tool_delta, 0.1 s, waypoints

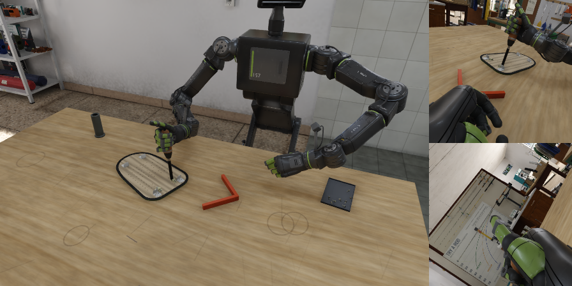R -156 522 832, 22 -20 -96, -98 -9 -20, 0, tips 66 95 80, 21 34 69, 5 30 61, -11 28 62, -29 44 74. L 211 645 878, -34 64 69, 92 7 39, 3, tips 18 -34 106, 18 -60 108, 6 -43 74, -10 -40 66, -21 -39 60. Base. Camera 728, 0 54 84, 100 0 0

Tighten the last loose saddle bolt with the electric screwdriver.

R508502478499505501500t497500502i500501496m499503499r500502495l500501499 L500500500500500500499t500499500i500500500m500500500r500500500l500500499 B500500500
